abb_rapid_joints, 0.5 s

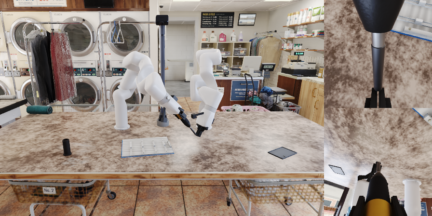R joints 65 33 -48 89 68 84 50, 497 100 241, -32 63 -71, -77 -61 -19, 36. L joints -11 -9 20 152 54 32 -101, 439 225 109, 19 -41 -89, -91 -42 0, 2. Camera 1715 -6 627, -96 0 -27, 0 100 0
T_ROB_R: MoveAbsJ [65.3,32.8,-47.7,89.4,68.5,84.4,50.0], vmax, fine, tool0;
T_ROB_R: g_MoveTo 35.9;
T_ROB_L: MoveAbsJ [-11.1,-9.1,20.5,152.2,54.3,31.7,-101.4], vmax, fine, tool0;
T_ROB_L: g_MoveTo 1.9;

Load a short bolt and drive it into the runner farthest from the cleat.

T_ROB_R: MoveAbsJ [68.8,31.8,-50.9,92.6,70.6,82.3,65.5], vmax, fine, tool0;
T_ROB_R: g_MoveTo 1.1;
T_ROB_L: MoveAbsJ [-11.0,-9.2,20.5,152.1,54.5,31.9,-101.6], vmax, fine, tool0;
T_ROB_L: g_MoveTo 0.3;
